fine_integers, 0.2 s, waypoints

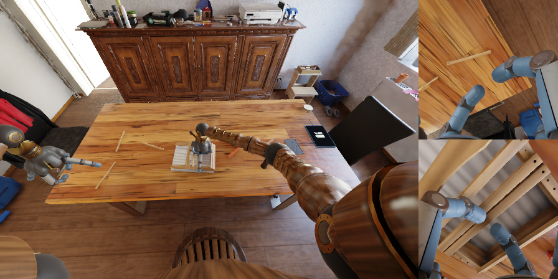R 696 -32 69, 6 7 -100, -18 -98 -8, 17, tips 0 -18 163, 141 0 162, 0 18 162, -144 0 159. L 518 627 318, 0 0 -100, -100 -9 0, 22, tips 0 21 163, 146 0 157, 0 -21 163, -146 0 157. Base. Camera 111 -7 987, 61 -9 -79, -14 -99 0
69617,-3168,6859,-30489,2848,-837,1654,0,-1845,16274,14051,-9,16238,-2,1769,16235,-14411,-7,15884,51812,62665,31770,-23148,21209,-30,2232,0,2087,16265,14554,0,15742,-7,-2105,16283,-14634,0,15725,0,0,0

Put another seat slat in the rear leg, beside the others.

69925,-3272,7877,-30625,2863,-621,2113,0,-2044,16274,14347,-9,15941,-2,2068,16235,-14490,-8,15808,51817,62673,31761,-23142,21203,-16,2284,0,2093,16263,14511,0,15807,-7,-2180,16312,-14739,0,15681,0,0,0
